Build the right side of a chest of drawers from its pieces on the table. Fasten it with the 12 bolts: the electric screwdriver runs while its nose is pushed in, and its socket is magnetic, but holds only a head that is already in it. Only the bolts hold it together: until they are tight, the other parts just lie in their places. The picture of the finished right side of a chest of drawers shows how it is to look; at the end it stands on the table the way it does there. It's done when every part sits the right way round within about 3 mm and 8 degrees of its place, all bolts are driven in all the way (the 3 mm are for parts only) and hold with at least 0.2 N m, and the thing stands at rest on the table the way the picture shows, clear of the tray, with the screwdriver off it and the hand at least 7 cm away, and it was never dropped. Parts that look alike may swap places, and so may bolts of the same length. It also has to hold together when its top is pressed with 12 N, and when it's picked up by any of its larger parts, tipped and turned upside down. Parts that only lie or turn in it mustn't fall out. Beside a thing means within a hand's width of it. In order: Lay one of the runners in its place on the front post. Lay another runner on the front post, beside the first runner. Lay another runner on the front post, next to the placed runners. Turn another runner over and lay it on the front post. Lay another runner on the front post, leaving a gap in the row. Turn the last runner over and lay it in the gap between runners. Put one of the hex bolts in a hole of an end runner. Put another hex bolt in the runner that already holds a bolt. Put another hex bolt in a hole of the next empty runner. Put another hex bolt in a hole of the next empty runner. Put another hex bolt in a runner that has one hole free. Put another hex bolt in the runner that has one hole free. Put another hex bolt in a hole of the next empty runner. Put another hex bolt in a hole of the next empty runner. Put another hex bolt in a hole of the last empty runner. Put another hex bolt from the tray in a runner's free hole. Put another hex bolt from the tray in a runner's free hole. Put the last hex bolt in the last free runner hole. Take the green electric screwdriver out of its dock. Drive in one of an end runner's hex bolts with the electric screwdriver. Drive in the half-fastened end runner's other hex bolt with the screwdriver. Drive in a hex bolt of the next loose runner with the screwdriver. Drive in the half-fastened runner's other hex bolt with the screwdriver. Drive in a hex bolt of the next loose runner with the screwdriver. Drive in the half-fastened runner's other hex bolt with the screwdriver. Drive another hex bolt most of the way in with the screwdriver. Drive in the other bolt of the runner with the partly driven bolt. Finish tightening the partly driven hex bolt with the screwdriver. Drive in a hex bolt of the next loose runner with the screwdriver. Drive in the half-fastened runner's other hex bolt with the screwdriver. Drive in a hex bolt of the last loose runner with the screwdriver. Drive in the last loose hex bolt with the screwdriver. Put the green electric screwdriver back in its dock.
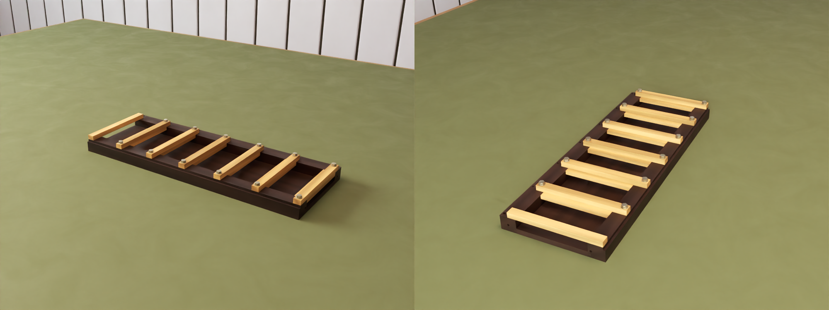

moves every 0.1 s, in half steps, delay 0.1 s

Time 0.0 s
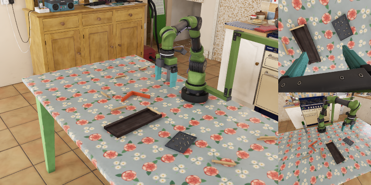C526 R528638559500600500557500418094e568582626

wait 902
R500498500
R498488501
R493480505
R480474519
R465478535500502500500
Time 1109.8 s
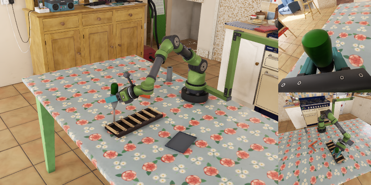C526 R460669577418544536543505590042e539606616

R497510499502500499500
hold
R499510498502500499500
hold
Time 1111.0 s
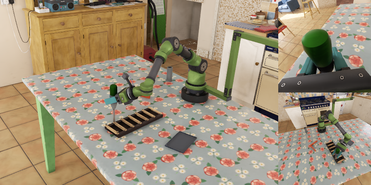C526 R459669575419545538542501591042e539608614

R500512500
hold
hold
hold
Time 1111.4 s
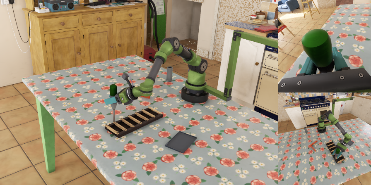C526 R459669575419545538542500591042e539608614

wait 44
R500510500
R501504497503502501500
R501494491507502501500
R504492483516500502500
R505498476522500506500
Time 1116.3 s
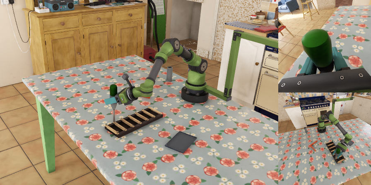C526 R459668574419543540543497590042e539609612

R506500469527500508500
R507500465531500506500
R507502465532500508500
R508504464532498508500
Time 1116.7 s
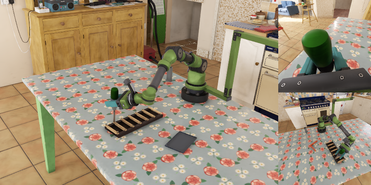C526 R461668568418531547544481588042e543618603

R506506467529498507500
R505506472525500507500
R503504481518500506500
R503500486512500503500
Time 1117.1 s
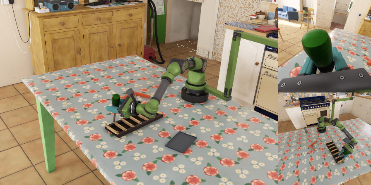C526 R462669561416515552545465582042e547632594

R501490491503500501500
R501478493496500500500
R503466486481498495500
R505464476468500492500
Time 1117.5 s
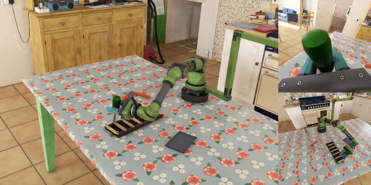C526 R463667559416512553545462581042e548635592

R507470471457500492500e491474515
R506484469453500492500
R505494472459500491500
R506506478468500492500
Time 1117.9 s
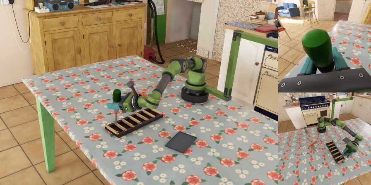C526 R464662553417532546544484589042e547629595

R504510485478498494500
R502510490486498497500
R500508496493500499500
R501506497496500500500
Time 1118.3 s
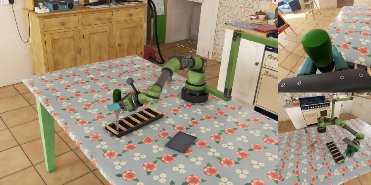C526 R465664550419544539543498590042e546627596

R499504498497500499500
hold
hold
hold
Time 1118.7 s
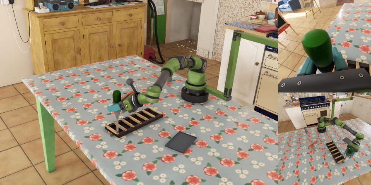C526 R465665549419545538543500590042e546627596

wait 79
R501500502
R501502506
R501504506
hold
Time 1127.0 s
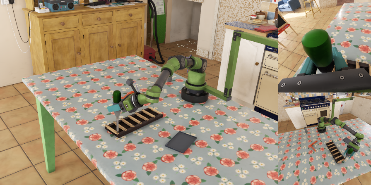C526 R465666550419545538543500590042e545626597

R501502502
R500504500
hold
hold
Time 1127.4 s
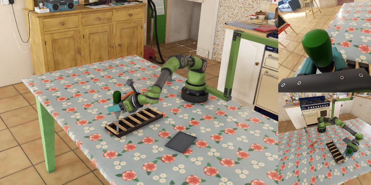C526 R465666550419545538543500590042e545626597

hold
hold
hold
hold
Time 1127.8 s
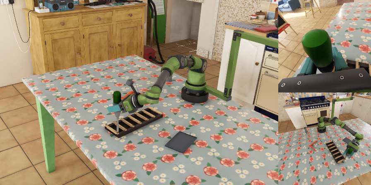C526 R465667550419545538543500590042e545626597

hold
hold
hold
hold
